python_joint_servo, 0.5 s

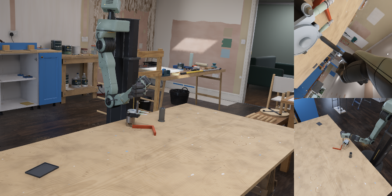R joints -88 10 120 -68 -70 -45, 339 474 221, 98 -17 -3, 17 98 -4, 0, tips 44 75 124, 27 47 79, 7 46 79, -13 43 72. Torso joints 505. Base. Camera 1710 1706 615, -76 -61 -22, -63 77 7
arm.servo_j([-1.539, 0.168, 2.095, -1.195, -1.222, -0.783])
arm.gripper.move(0.000)
arm.move_thumb(0.044, 0.075, 0.124)
arm.move_index(0.027, 0.047, 0.079)
arm.move_middle(0.007, 0.046, 0.079)
arm.move_ring(-0.013, 0.043, 0.072)
torso.move(0.505)
base.move(0.000, 0.000, 0.000)

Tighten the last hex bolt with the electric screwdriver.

arm.servo_j([-1.527, 0.155, 2.085, -1.181, -1.210, -0.774])
arm.move_thumb(0.043, 0.077, 0.122)
arm.move_index(0.028, 0.055, 0.068)
arm.move_middle(0.007, 0.056, 0.073)
arm.move_ring(-0.014, 0.051, 0.065)
